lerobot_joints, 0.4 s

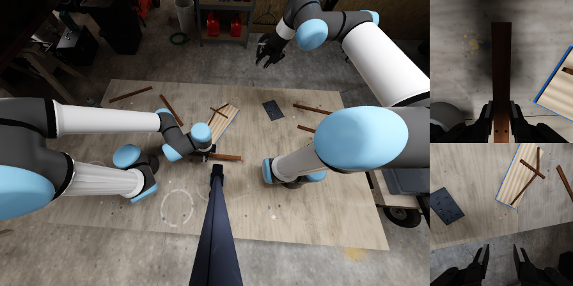R joints 5 -3 97 101 76 11, 538 -186 338, 9 25 -96, 7 96 26, 37. L joints 56 -7 141 135 90 143, 136 67 75, 1 -2 -100, 100 -5 1, 23. Camera -103 4 839, 37 3 -93, 7 -100 0
{"right_j1.pos": 5.0, "right_j2.pos": -3.0, "right_j3.pos": 97.3, "right_j4.pos": 101.0, "right_j5.pos": 76.2, "right_j6.pos": 10.6, "right_grip.pos": 43, "left_j1.pos": 56.1, "left_j2.pos": -6.9, "left_j3.pos": 140.7, "left_j4.pos": 134.7, "left_j5.pos": 90.0, "left_j6.pos": 143.4, "left_grip.pos": 27}

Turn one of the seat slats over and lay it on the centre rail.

{"right_j1.pos": 0.7, "right_j2.pos": -14.8, "right_j3.pos": 111.0, "right_j4.pos": 117.9, "right_j5.pos": 51.7, "right_j6.pos": 22.0, "right_grip.pos": 43, "left_j1.pos": 40.8, "left_j2.pos": -22.2, "left_j3.pos": 146.3, "left_j4.pos": 139.4, "left_j5.pos": 81.3, "left_j6.pos": 114.8, "left_grip.pos": 17}
